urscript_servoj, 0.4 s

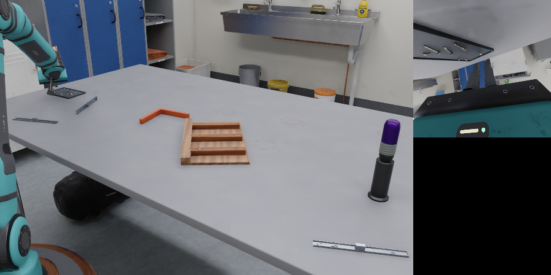R joints -63 16 106 71 15 -81, 411 799 46, 13 80 -59, -99 15 0, 11. Base. Camera 89 -968 526, 49 77 -41, 84 -54 -1
servoj([-1.0928, 0.2826, 1.8545, 1.2383, 0.2700, -1.4203])
rq_move(229)
set_base([0.000, 0.000, 0.0000])

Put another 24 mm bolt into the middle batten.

servoj([-1.0924, 0.2888, 1.8622, 1.2939, 0.2659, -1.4778])
set_base([0.000, 0.000, 0.0001])
